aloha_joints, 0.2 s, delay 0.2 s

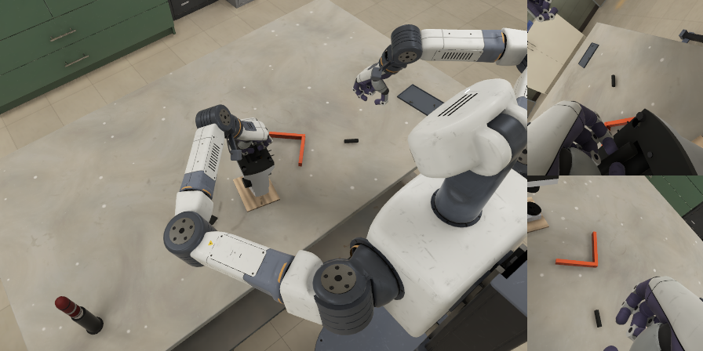R joints 104 69 -98 120 83 -76 42, 469 -278 293, -26 -4 -97, 95 17 -26, 14, tips 17 26 107, 17 67 107, 6 43 74, -10 40 66, -22 39 59. L joints 73 27 -72 75 101 -70 -66, 601 47 203, 16 -4 -99, 24 97 0, 2, tips 18 -34 106, 19 -59 108, 7 -44 65, -10 -42 58, -21 -41 53. Torso joints 722. Base. Camera -70 442 1165, 49 -30 -81, -59 -80 -6
[1.270, 0.472, -1.262, 1.306, 1.766, -1.216, -1.155, 0.02, 0.018, -0.034, 0.106, 0.019, -0.059, 0.108, 0.007, -0.044, 0.065, -0.010, -0.042, 0.058, -0.021, -0.041, 0.053, 1.816, 1.213, -1.706, 2.095, 1.445, -1.318, 0.729, 0.14, 0.017, 0.026, 0.107, 0.017, 0.067, 0.107, 0.006, 0.043, 0.074, -0.010, 0.040, 0.066, -0.022, 0.039, 0.059, 0.722, 0.000, 0.000, 0.000]

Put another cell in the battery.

[1.264, 0.455, -1.264, 1.270, 1.784, -1.244, -1.157, 0.00, 0.018, -0.038, 0.105, 0.019, -0.055, 0.106, 0.007, -0.044, 0.065, -0.010, -0.041, 0.058, -0.021, -0.040, 0.053, 1.816, 1.213, -1.706, 2.094, 1.445, -1.318, 0.728, 0.15, 0.017, 0.026, 0.107, 0.017, 0.067, 0.107, 0.006, 0.043, 0.075, -0.010, 0.040, 0.065, -0.021, 0.039, 0.058, 0.722, 0.000, 0.000, 0.000]
